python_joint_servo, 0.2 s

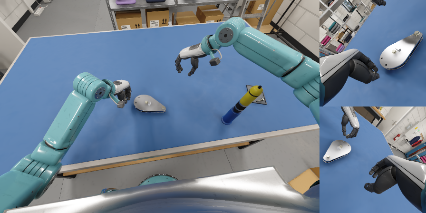R joints 72 45 -61 93 77 -62 -11, 572 -182 892, 0 0 -100, 63 77 0, 30, tips 15 24 124, 21 69 126, 4 69 126. L joints 36 18 -35 108 22 -82 16, 515 94 813, 0 0 -100, -90 44 0, 5, tips 15 -36 124, 21 -55 125, 3 -56 125. Torso joints 255. Base. Head -8 58. Camera 157 -10 1295, 52 -7 -85, -14 -99 0
right.servo_j([1.250, 0.784, -1.071, 1.614, 1.349, -1.076, -0.190])
right.gripper.move(0.030)
right.move_thumb(0.015, 0.024, 0.124)
right.move_index(0.021, 0.069, 0.126)
right.move_middle(0.004, 0.069, 0.126)
left.servo_j([0.624, 0.322, -0.606, 1.892, 0.388, -1.425, 0.273])
left.gripper.move(0.005)
left.move_thumb(0.015, -0.036, 0.124)
left.move_index(0.021, -0.055, 0.125)
left.move_middle(0.003, -0.056, 0.125)
torso.move(0.255)
base.move(0.000, 0.000, 0.000)
head.move(-0.141, 1.013)

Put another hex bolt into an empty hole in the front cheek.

left.servo_j([0.627, 0.322, -0.605, 1.896, 0.390, -1.431, 0.274])
left.gripper.move(0.000)
left.move_thumb(0.015, -0.040, 0.123)
left.move_index(0.020, -0.053, 0.125)
left.move_middle(0.004, -0.052, 0.124)
